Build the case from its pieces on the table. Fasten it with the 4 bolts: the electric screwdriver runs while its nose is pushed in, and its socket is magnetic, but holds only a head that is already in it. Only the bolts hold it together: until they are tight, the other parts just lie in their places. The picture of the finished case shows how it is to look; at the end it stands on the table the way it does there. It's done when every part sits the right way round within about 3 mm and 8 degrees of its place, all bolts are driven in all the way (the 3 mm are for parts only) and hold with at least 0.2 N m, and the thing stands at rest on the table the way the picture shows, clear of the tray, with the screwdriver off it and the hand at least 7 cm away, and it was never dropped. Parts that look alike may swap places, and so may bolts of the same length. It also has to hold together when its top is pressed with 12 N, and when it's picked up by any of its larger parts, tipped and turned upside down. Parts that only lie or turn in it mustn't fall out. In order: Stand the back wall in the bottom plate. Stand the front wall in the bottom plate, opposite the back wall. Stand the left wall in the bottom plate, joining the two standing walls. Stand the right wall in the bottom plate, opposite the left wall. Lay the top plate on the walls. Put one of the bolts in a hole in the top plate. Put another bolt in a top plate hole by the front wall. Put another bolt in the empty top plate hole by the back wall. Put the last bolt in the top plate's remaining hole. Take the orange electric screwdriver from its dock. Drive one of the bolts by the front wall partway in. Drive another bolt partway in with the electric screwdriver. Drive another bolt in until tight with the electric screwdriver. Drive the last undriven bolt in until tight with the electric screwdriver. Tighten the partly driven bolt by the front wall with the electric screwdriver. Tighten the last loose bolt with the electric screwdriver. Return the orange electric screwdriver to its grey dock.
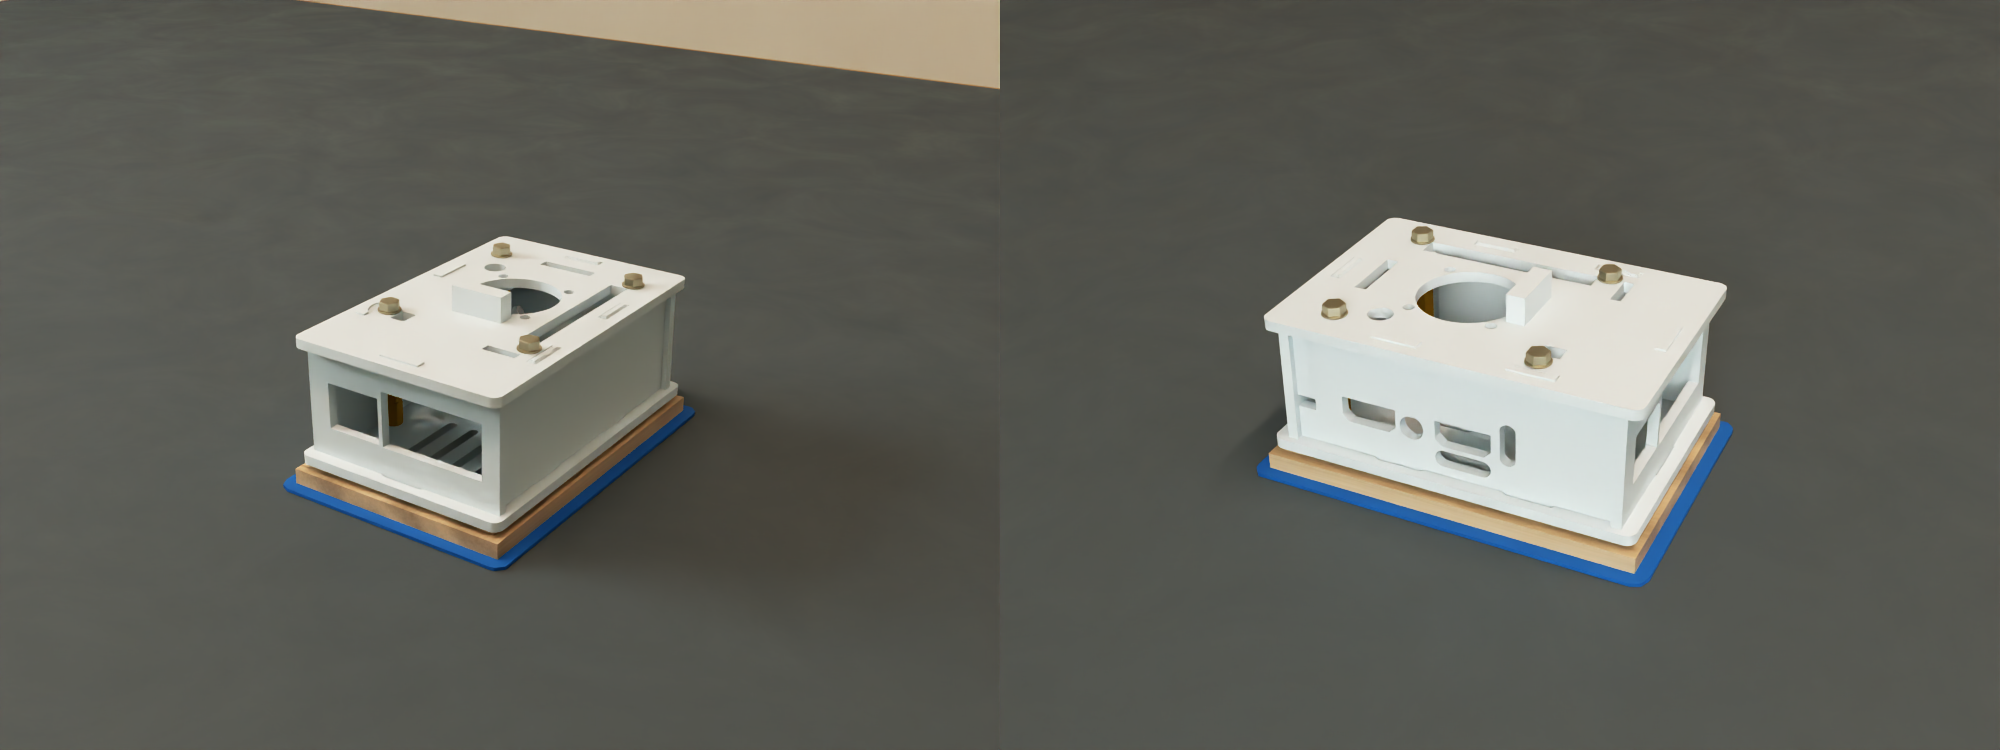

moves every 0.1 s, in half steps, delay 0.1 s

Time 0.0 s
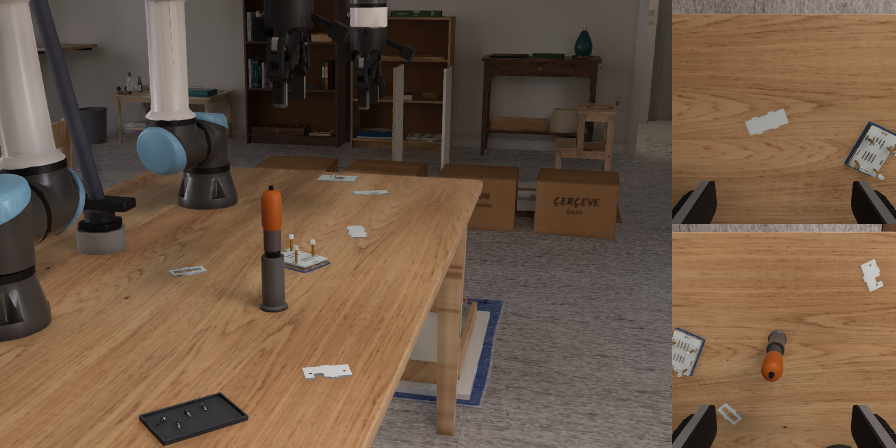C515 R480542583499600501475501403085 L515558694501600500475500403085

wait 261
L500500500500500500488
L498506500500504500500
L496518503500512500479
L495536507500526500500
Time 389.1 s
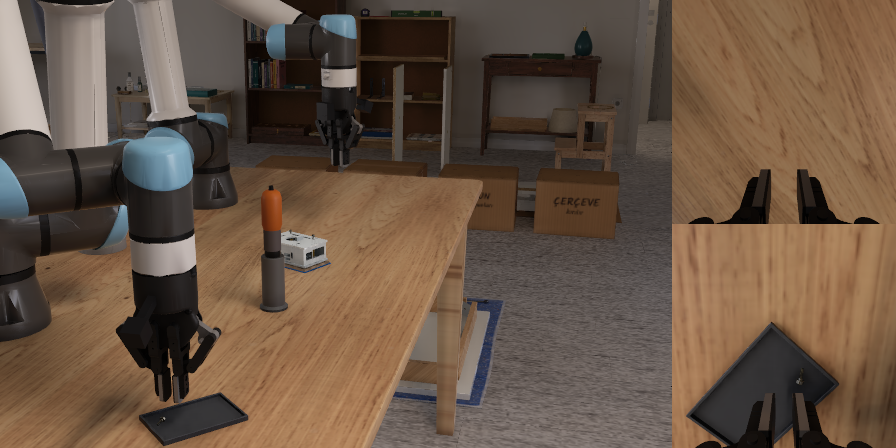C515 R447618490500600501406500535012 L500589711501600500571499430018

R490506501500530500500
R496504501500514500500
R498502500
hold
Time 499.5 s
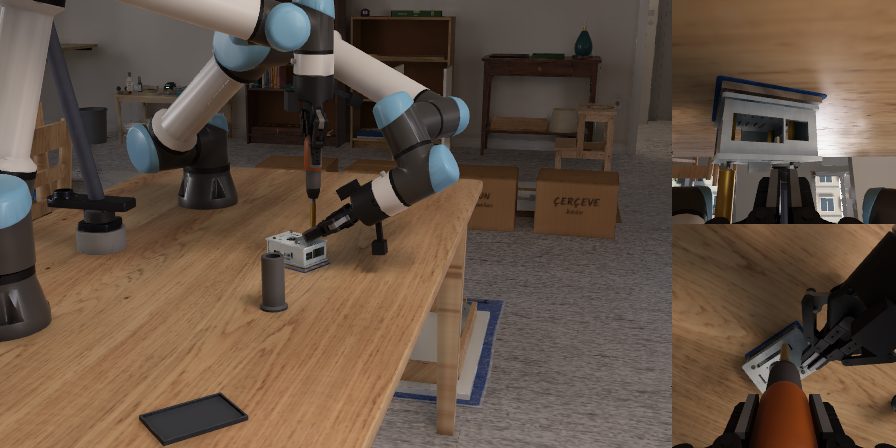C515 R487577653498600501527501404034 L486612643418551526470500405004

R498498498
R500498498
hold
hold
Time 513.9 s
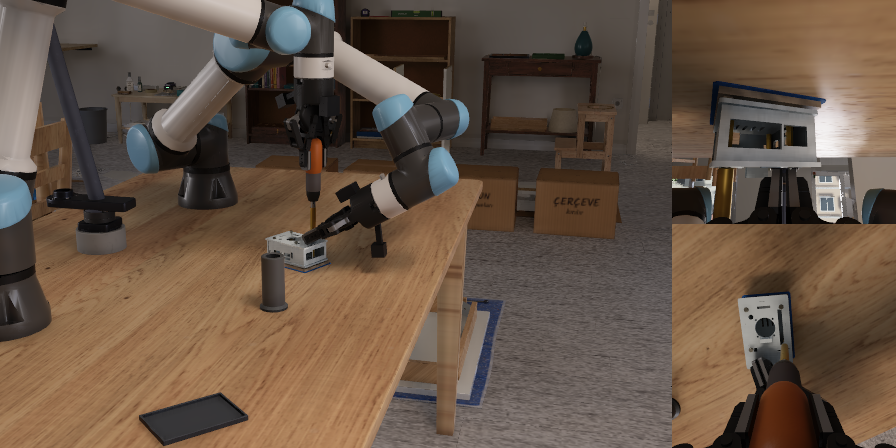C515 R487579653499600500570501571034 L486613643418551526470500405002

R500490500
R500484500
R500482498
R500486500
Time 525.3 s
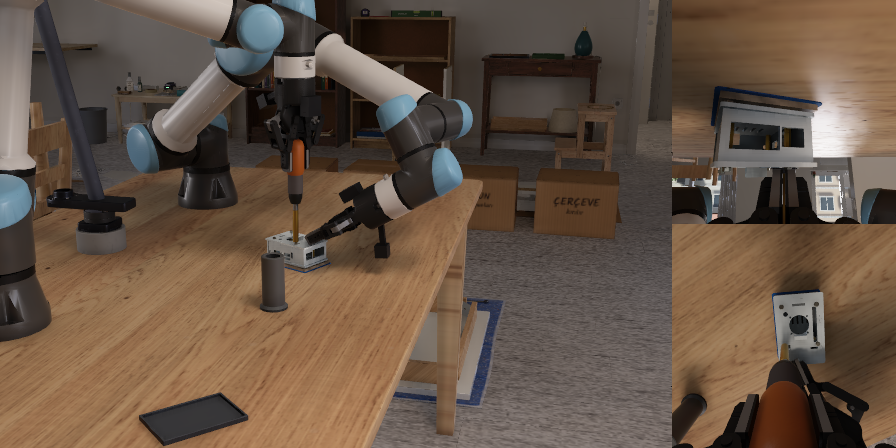C515 R479577644499600500570501571034 L487613642418550526470500405001

R500488500 L500504500
R499492504 L500502500
R498498510 L500496500
R497500521 L499488506
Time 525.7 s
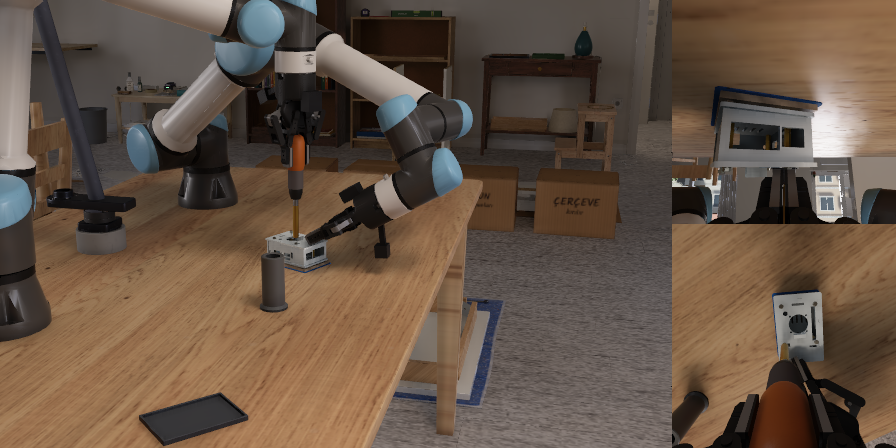C515 R479575644499600500570501571034 L487613642418550526470500405002

R496500527 L497482519
R493500535 L493482535
R494500543 L489484548
R495500545 L486490555
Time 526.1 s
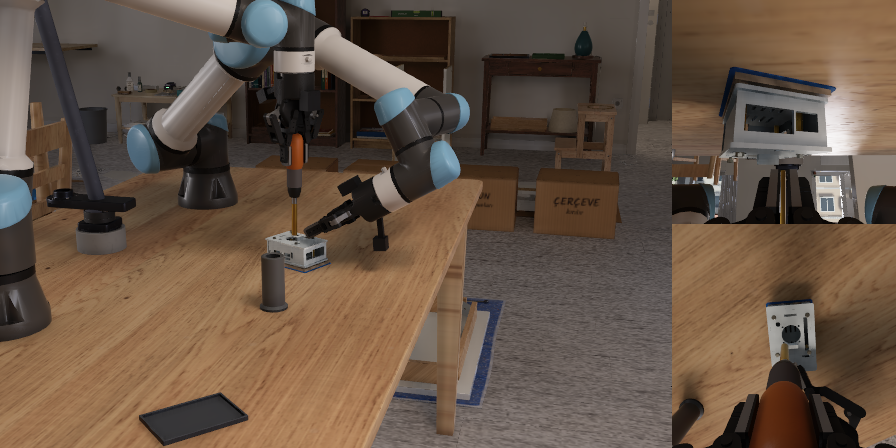C515 R478576651499600499570501571034 L486610648418551526470500405004

R492500542 L486498555
R493500537 L490506544
R497498533 L494512527
R497500523 L498512512
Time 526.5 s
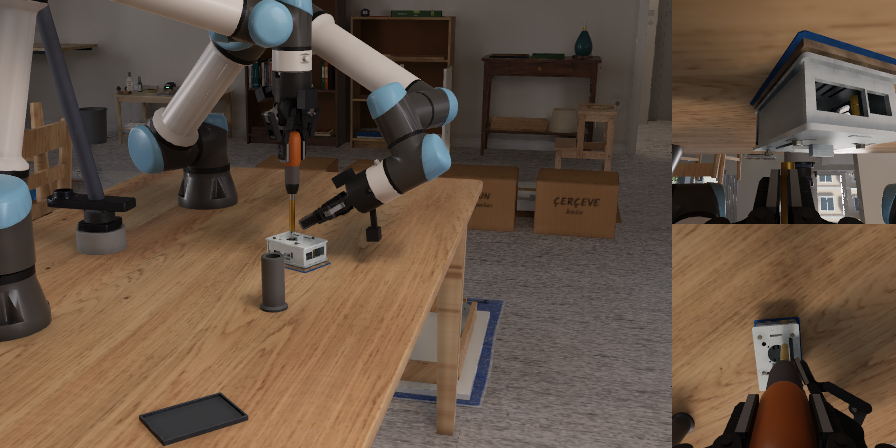C515 R477576659499600499570501571034 L484610657418551525470500404004

R498500514 L501510504
R499498506
hold
hold
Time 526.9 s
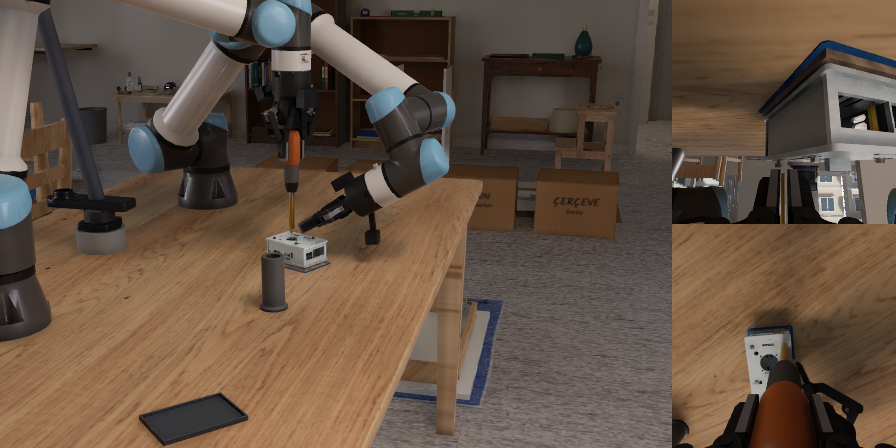C515 R476576662499600500570501571034 L484612659418551526470500405004

R500498500
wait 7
R500500500
R498504500
R498506500
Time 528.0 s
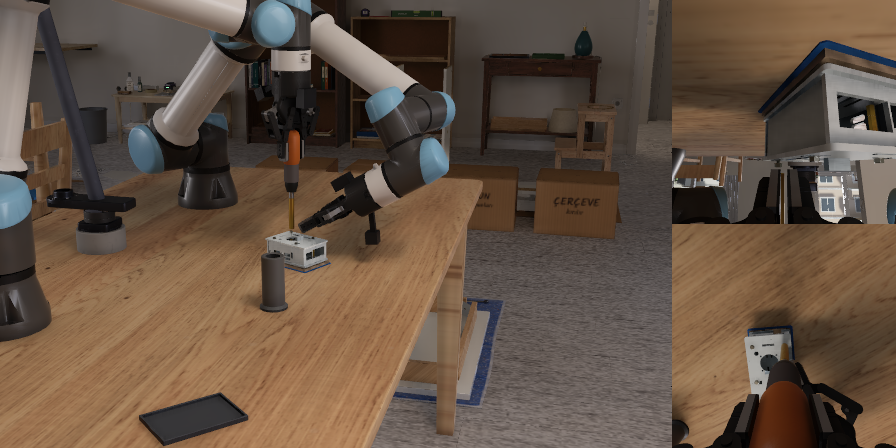C515 R476577662499600500570501571034 L484612659418551526470500405004

R500506500
R500506500
R500506498
R500508498
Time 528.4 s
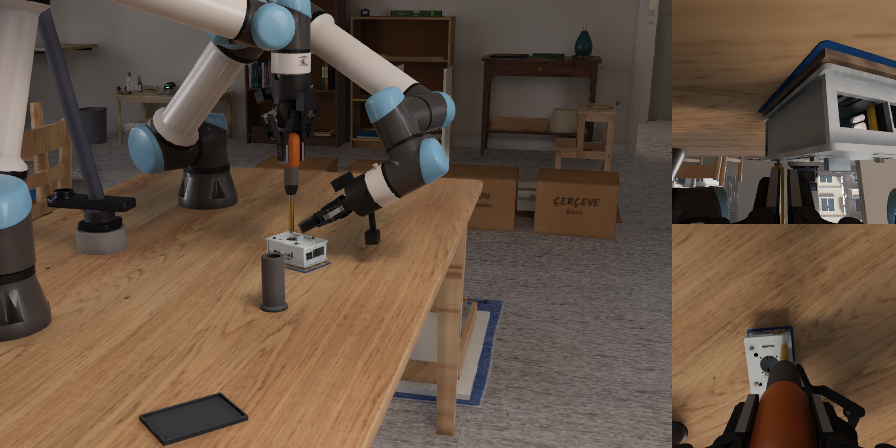C515 R476578662499600500570501571034 L484612659418551526470500405004

R500510498
R500512500
R500514500
R500514500
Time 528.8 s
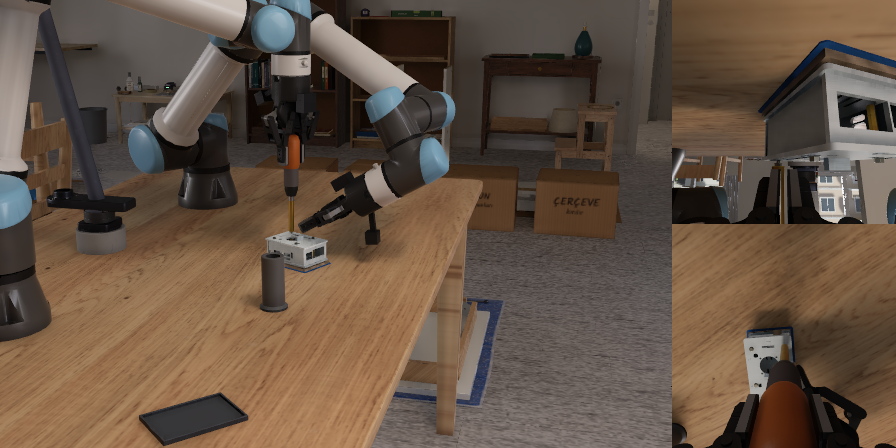C515 R476579662498600500570501571034 L484612659418551526470500405004

R500512500
R500512498
hold
R498512498
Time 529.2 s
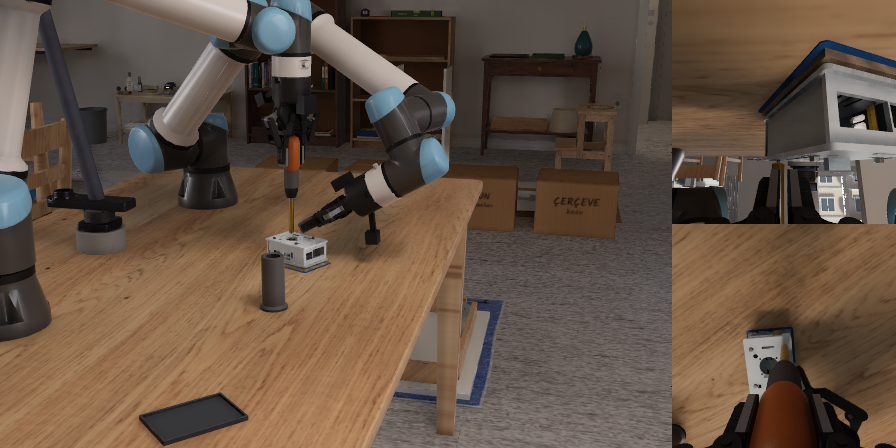C515 R476579662498600500570501571034 L484612659418551526470500405004

hold
hold
hold
hold
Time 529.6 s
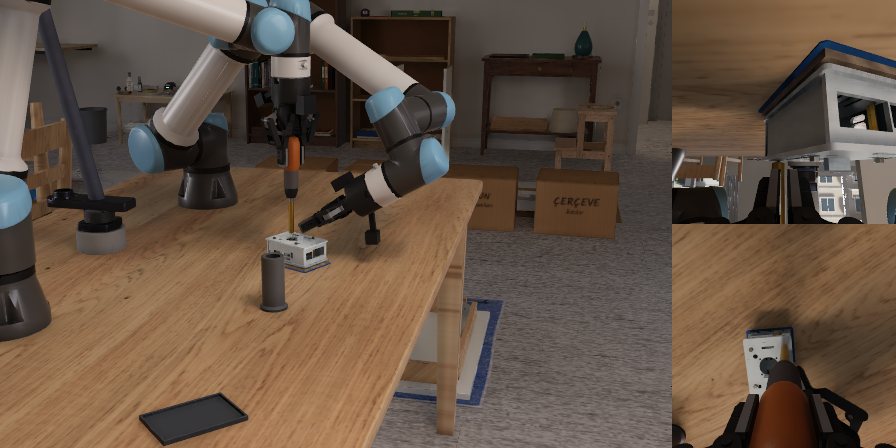C515 R476579662499600500570501571034 L484612659418551526470500405004

hold
hold
hold
hold
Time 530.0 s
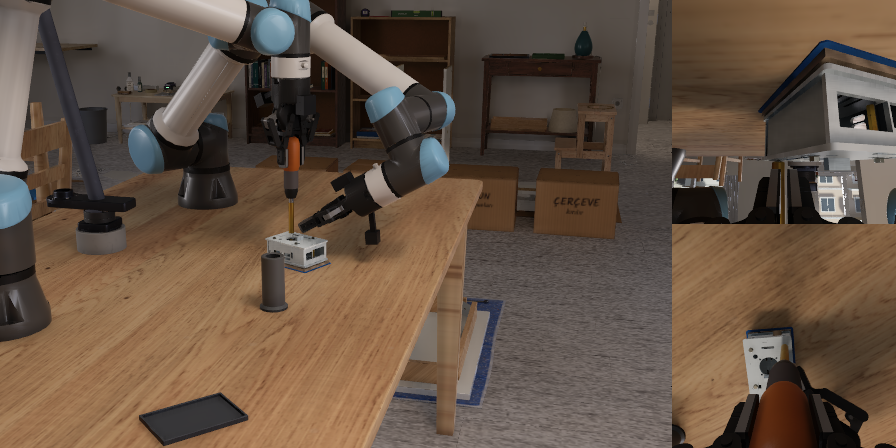C515 R476580662499600500570501571034 L484612659418551526470500405004

hold
hold
hold
hold
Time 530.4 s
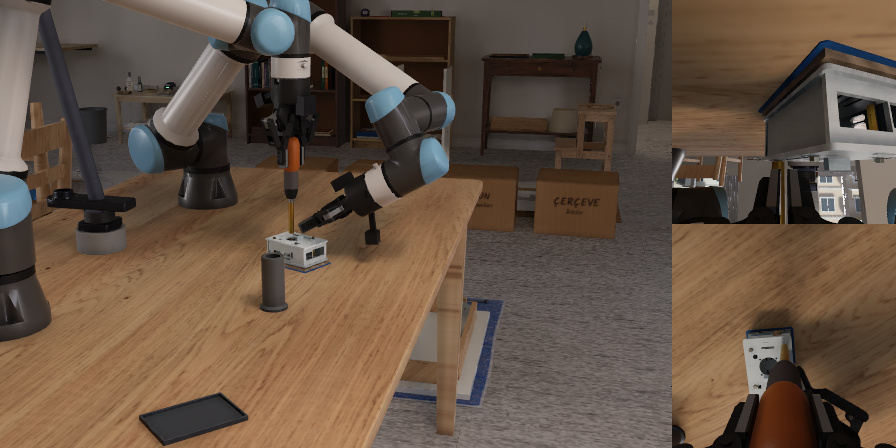C515 R476580662499600500570501571034 L484612659418551526470500405004

hold
hold
hold
hold
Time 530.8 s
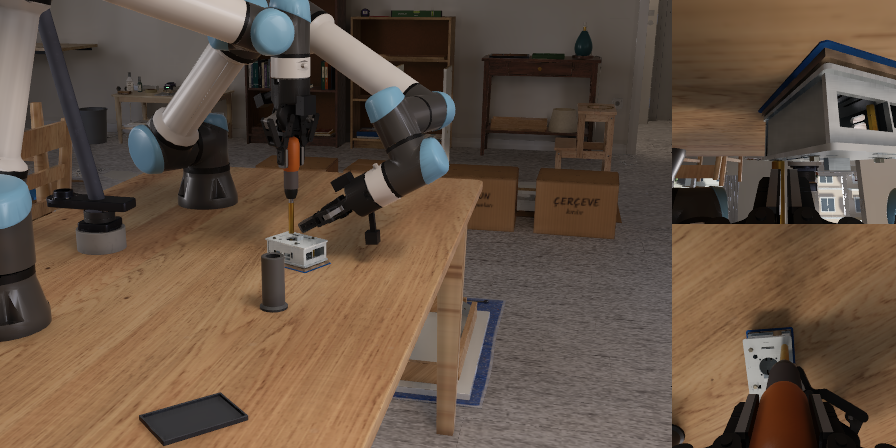C515 R476580662499600500570501571034 L484612659418551526470500405004

hold
hold
hold
hold
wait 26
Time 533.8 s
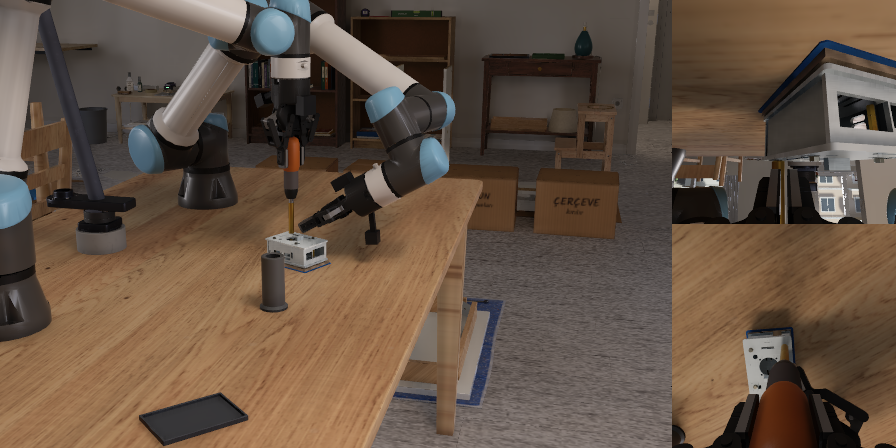C515 R476580662499600500570501571034 L484612659418551526470500405004

hold
hold
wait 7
L500502500
L500506498
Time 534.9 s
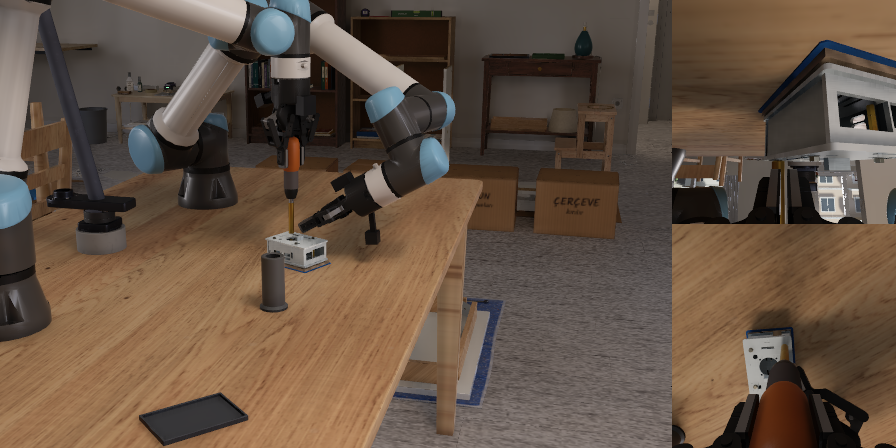C515 R476580662499600500570501571034 L484612659418551526470500405004

R500506500 L500508498
R498504500 L500508500
R498504498 L500506500
R498502498
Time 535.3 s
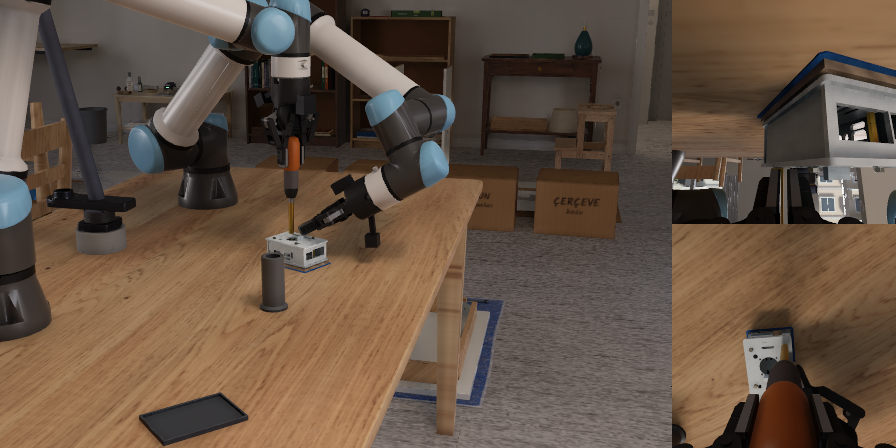C515 R476579662499600500570501571034 L484613659418551526470500405004

R500498498
R500494500
R500492500
R500488500 L500504500
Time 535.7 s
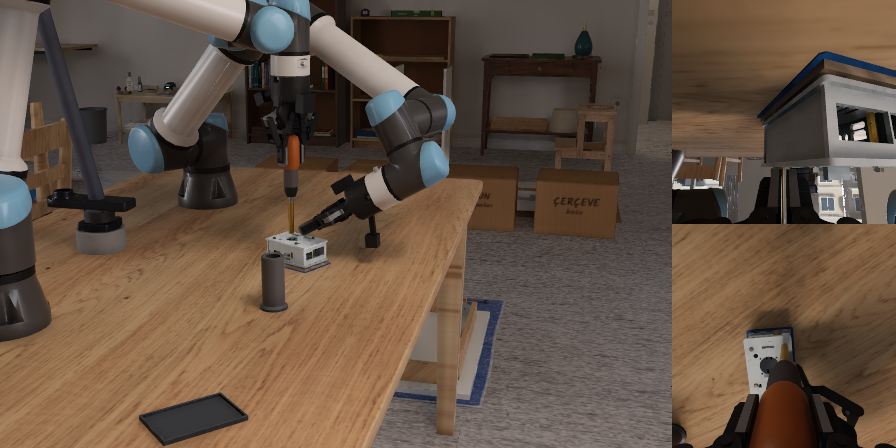C515 R476578662499600500570501571034 L484613659418551526470500405004

R500484500
R500484500
R500488500
R502488500 L502500500
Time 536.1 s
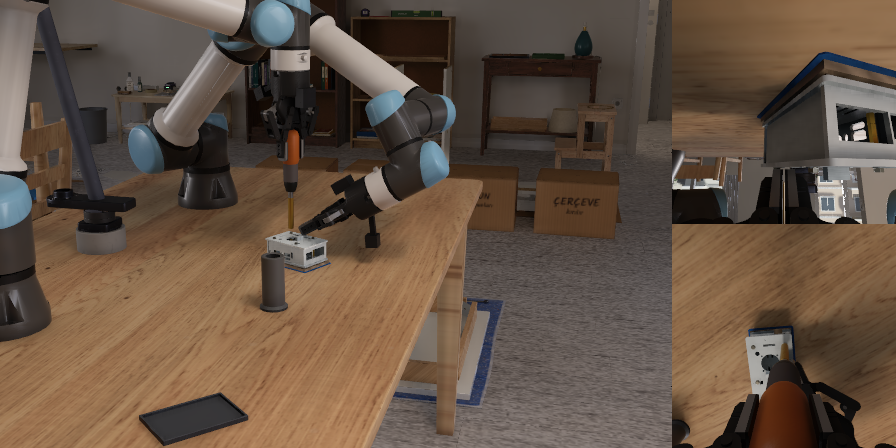C515 R476576662499600500570501571034 L484613659418550526470500405001

R502484498 L502496500
R501478492 L508486497
R497472480 L517474493
R496468460 L533464489500500500505
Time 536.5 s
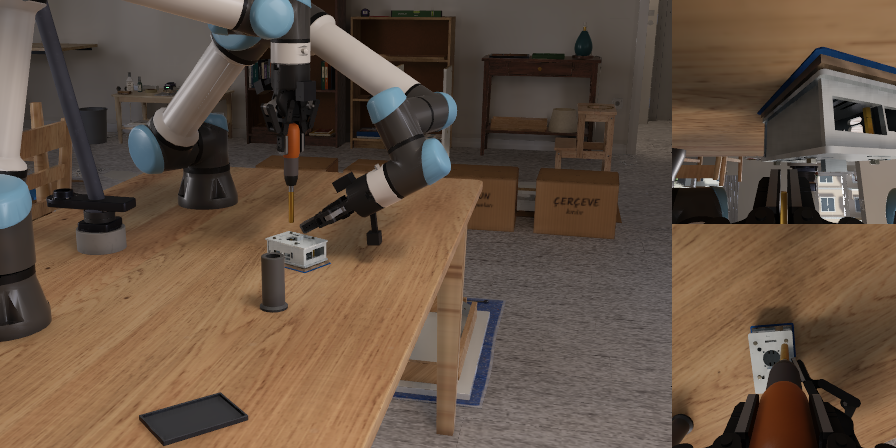C515 R476571660499600500570501571034 L486610658418551526470500405004

R495466438 L550456484
R492470420 L559454489497500496515
R494472408 L561460503496500488500
R496478402 L549466529493500479514
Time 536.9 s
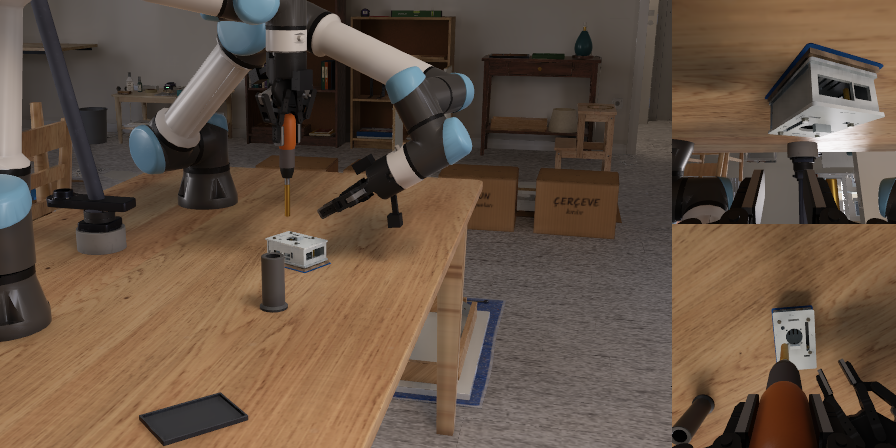C515 R475565644499600500570500571034 L497601656420555525470500405025

R494482402 L529474558489500469500
R494480402 L512478581488500459516
R494478402 L500480593487500451500
R494478402 L495480600484502448500
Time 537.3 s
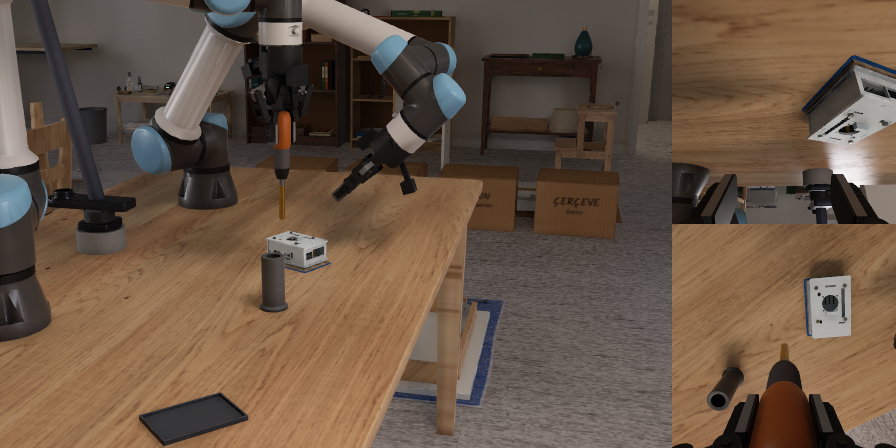C515 R474562625499600501570500571034 L501596670435573520471500404060

R491476400 L495482602484502446500
R491478400 L495486604484500446500
R494480402 L493488604484500446500
R495490414 L494488598486500447500
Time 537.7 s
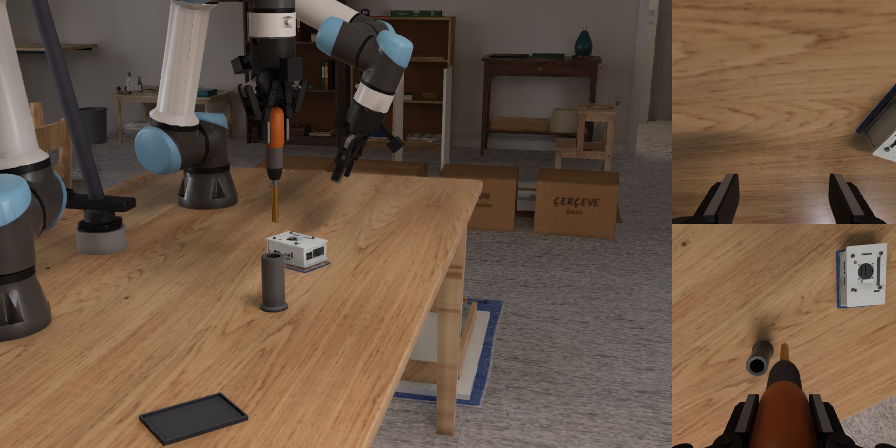C515 R472557601499600501570500571034 L500592695472596508471499404060

R496502432 L495486588487500453500
R498518456 L496488569491502465500
R499530478 L497492547494502475500
R499536492 L498496529498500484500
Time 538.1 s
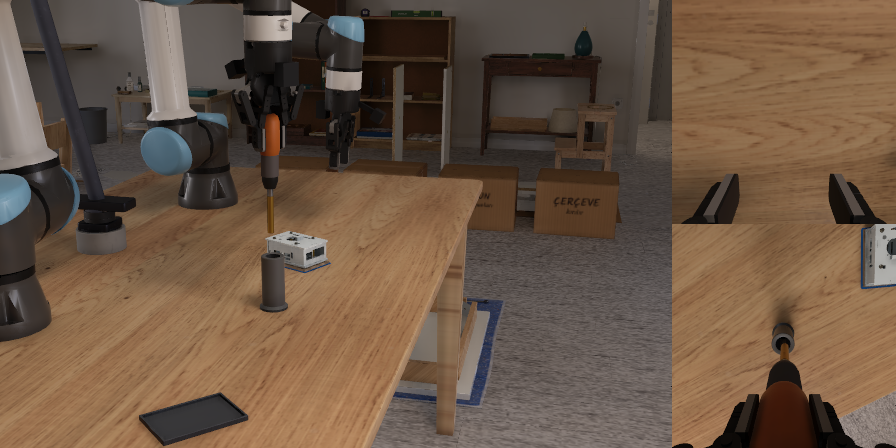C515 R471560590499600501570500571034 L499590710498600500470500405060

R502538498 L498498512
R502538500
R502534502
R500534502
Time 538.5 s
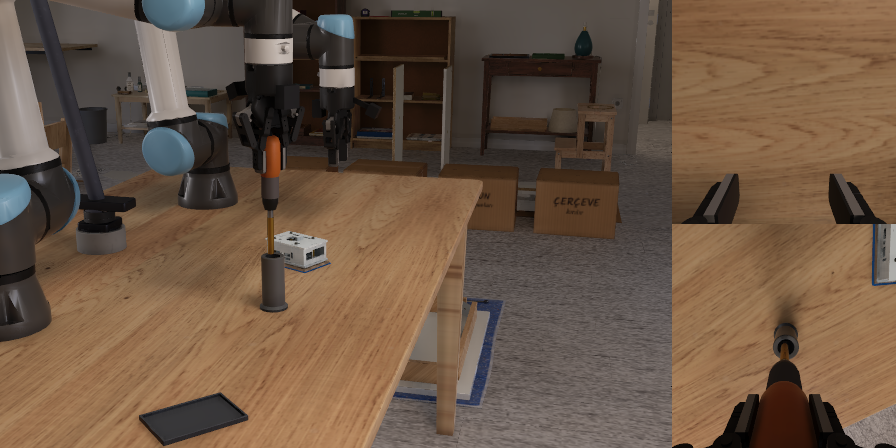C515 R472569590499600500570501571034 L499589712501600500470500405060

R500540502
R500548502
R500554502
R500552502
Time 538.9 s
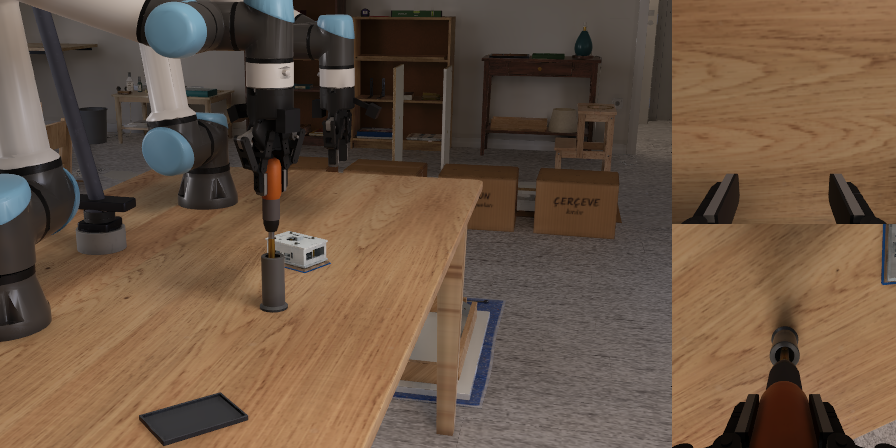C515 R472579591499600500570501571034 L499589712501600500470501405060

R500546500
R500536498
R500522498
R498514500
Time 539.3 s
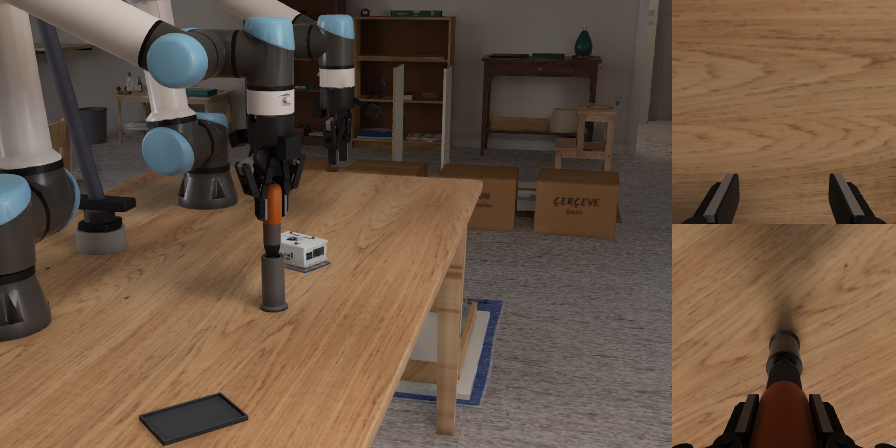C515 R472588590499600500570501571034 L499589712501600500470501405060

R500508500
R500504500
hold
hold
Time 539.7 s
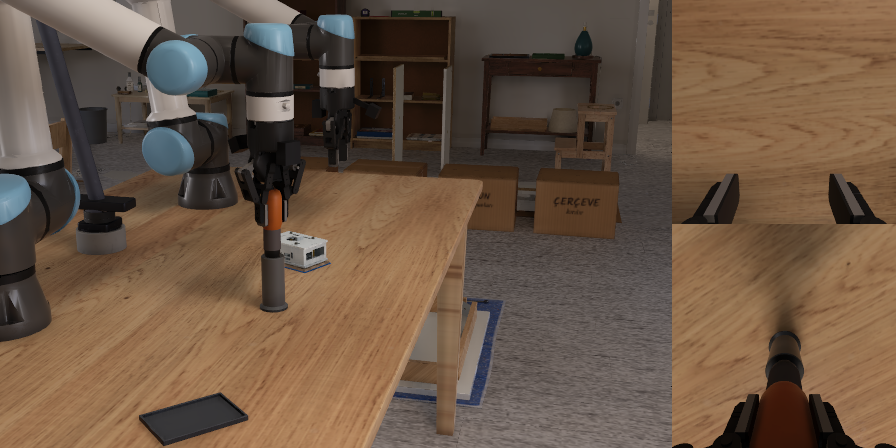C515 R472589590499600500570501571034 L499589712501600500470501405060

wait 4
R498502500500500500526
hold
R500500500
hold
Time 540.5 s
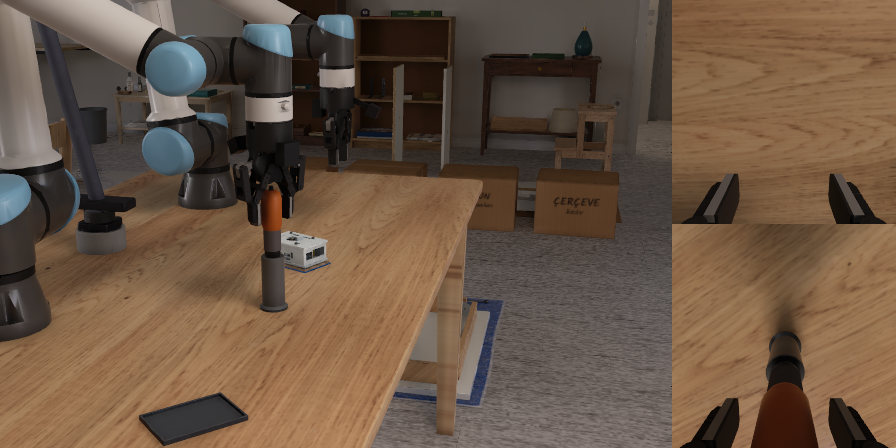C515 R472589590499600500570501571060 L499589712501600500470501405060

R500498500
R500492500
R502482500
R502466502
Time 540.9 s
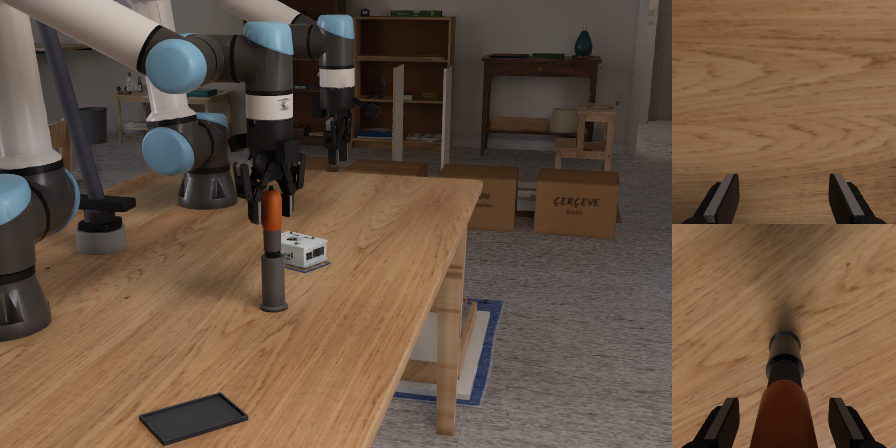C515 R472587590499600500570501571060 L499589712501600500470501405060

R502452502
R500440500
R500434498500500502500
R500434498
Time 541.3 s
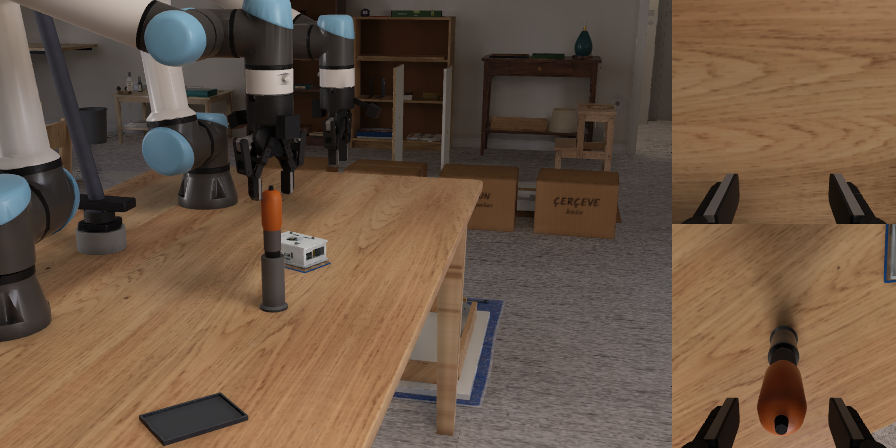C515 R472575590499600500570501571060 L499589712501600500470501405060

R500436500
R500442500
R500454500
R500466500
